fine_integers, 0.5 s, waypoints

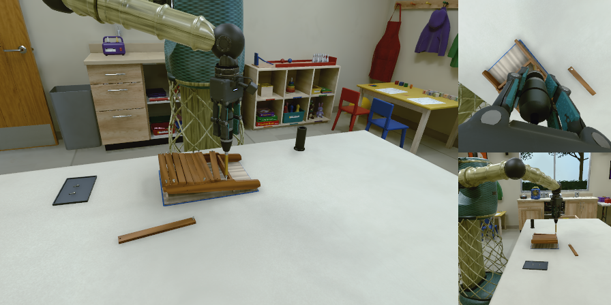R 727 59 224, 0 0 -100, 71 -70 0, 35. Base. Camera 1463 4 517, -89 8 -45, 8 100 2
72716,5854,22390,-28945,-12100,-13,3508,0,0,0

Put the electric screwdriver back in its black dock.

71850,6735,25383,-28996,-11975,-10,2525,-2,-1,-2
